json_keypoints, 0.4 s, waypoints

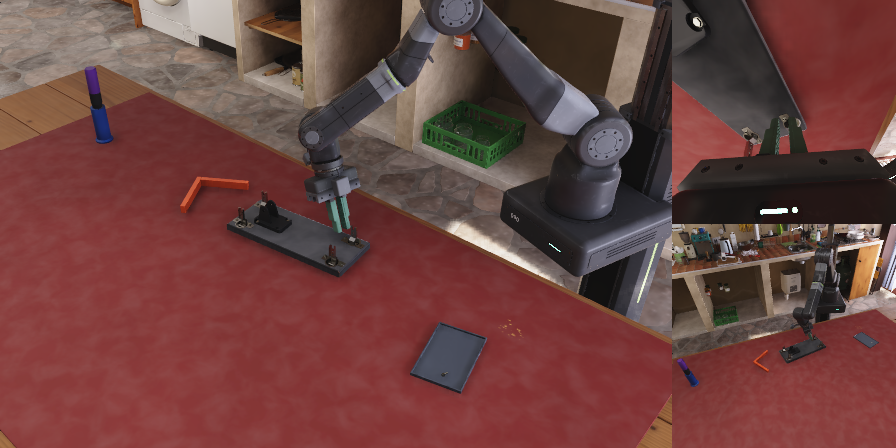R 543 -218 51, -4 35 -94, -99 -12 0, 12. Base. Camera 1177 883 971, -40 -71 -59, -87 49 0
{"arm": {"points": [548.0, -259.8, 163.3, 559.0, -216.4, 50.8, 527.1, -220.2, 50.8]}, "base": [0.0, 0.0, 0.000]}

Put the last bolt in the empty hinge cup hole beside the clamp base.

{"arm": {"points": [548.0, -263.7, 189.5, 558.8, -220.9, 76.8, 526.8, -224.7, 76.8]}, "base": [-0.2, 0.7, 0.000]}
